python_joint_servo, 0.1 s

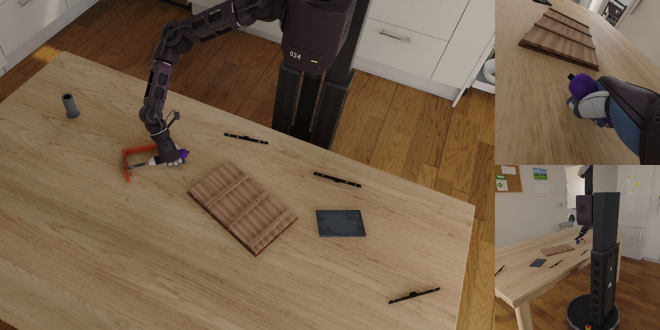R joints 34 60 -71 69 -55 42 112, 401 -304 -5, -21 14 -97, 67 74 -4, 0, tips 30 55 85, 16 28 62, 4 27 62, -7 24 57, -19 27 49. Torso joints 726. Base. Camera 1189 255 1208, -58 -22 -79, -42 90 6
arm.servo_j([0.600, 1.046, -1.248, 1.207, -0.968, 0.728, 1.957])
arm.gripper.move(0.000)
arm.move_thumb(0.030, 0.055, 0.085)
arm.move_index(0.016, 0.028, 0.062)
arm.move_middle(0.004, 0.027, 0.062)
arm.move_ring(-0.007, 0.024, 0.057)
arm.move_little(-0.019, 0.027, 0.049)
torso.move(0.726)
base.move(0.000, 0.000, 0.000)

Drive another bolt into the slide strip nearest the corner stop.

arm.servo_j([0.601, 1.045, -1.246, 1.202, -0.964, 0.735, 1.954])
arm.move_thumb(0.028, 0.061, 0.082)
arm.move_index(0.018, 0.038, 0.042)
arm.move_middle(0.005, 0.039, 0.047)
arm.move_ring(-0.008, 0.036, 0.047)
arm.move_little(-0.018, 0.037, 0.042)
